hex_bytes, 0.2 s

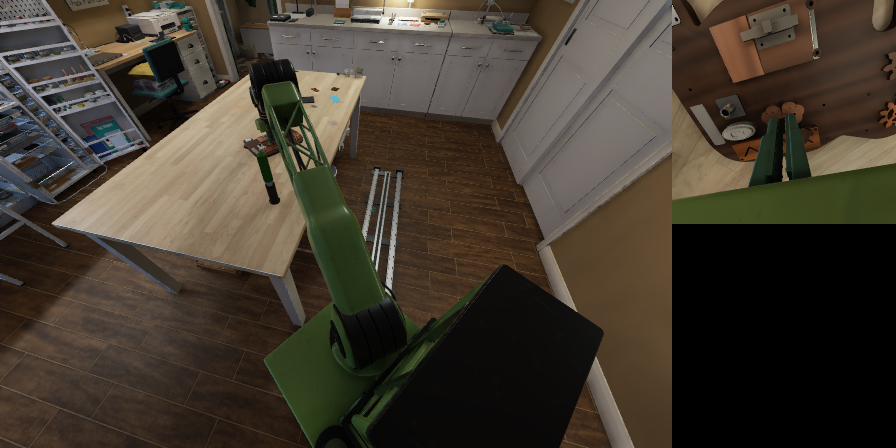R -348 686 1121, -1 100 1, 76 0 64, 7. Base. Camera 710, 0 78 63, 100 0 0

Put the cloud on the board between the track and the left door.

8087F681A8018007E3F5E800800800
